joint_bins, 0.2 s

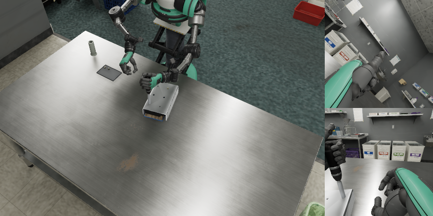R joints 89 8 -75 71 30 -46 92, 701 151 180, 28 62 -73, 96 -13 25, 6, tips 17 32 106, 18 62 107, 6 43 74, -10 40 66, -22 39 59. L joints 59 20 -1 60 104 -37 7, 774 247 279, 40 -91 13, -89 -42 -19, 0, tips 67 -94 80, 22 -42 76, 5 -40 74, -11 -37 72, -27 -39 72. Torso joints 170. Base. Camera 1612 971 1349, -53 -35 -77, -55 83 -1

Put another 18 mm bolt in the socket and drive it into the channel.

128 128 128 128 128 128 128 15 128 128 128 128 128 128 128 128 128 128 128 128 128 128 128 127 128 128 128 128 128 128 0 128 128 128 128 128 128 128 128 128 128 128 128 128 128 128 128 128 128 128
